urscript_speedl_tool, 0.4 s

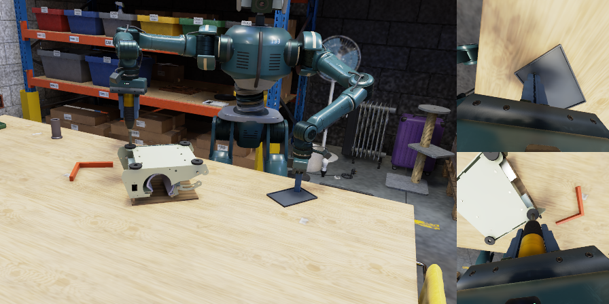R -311 337 1226, 0 100 0, -100 0 0, 35. L 276 564 1201, 0 100 1, -24 1 -97, 2. Base. Camera 579, 2 35 94, 100 -6 0

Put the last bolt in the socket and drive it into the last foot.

speedl(in_tool([0.000, 0.000, 0.000, 0.00, 0.00, 0.00]), a=5) # right
rq_move(255) # right
speedl(in_tool([-0.001, -0.002, -0.043, 0.00, 0.00, 0.00]), a=5) # left
rq_move(255) # left
set_base([0.000, 0.000, 0.000])
